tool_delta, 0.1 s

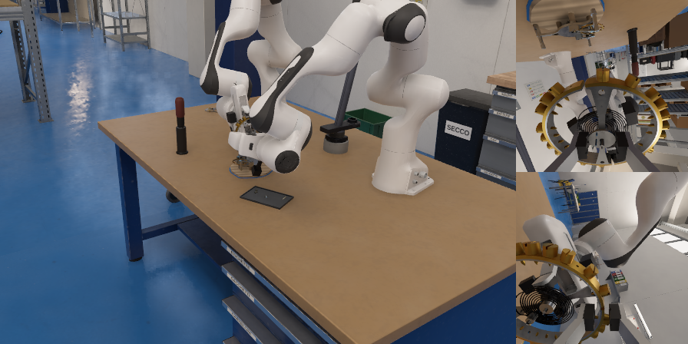R -20 471 1507, 33 -15 -93, -18 -98 9, 15. L 1 525 1472, -31 9 95, -94 -19 -29, 28. Camera 713, 1 40 92, 100 -2 0

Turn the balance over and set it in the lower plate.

R500500504500500500500 L499500500500500500472
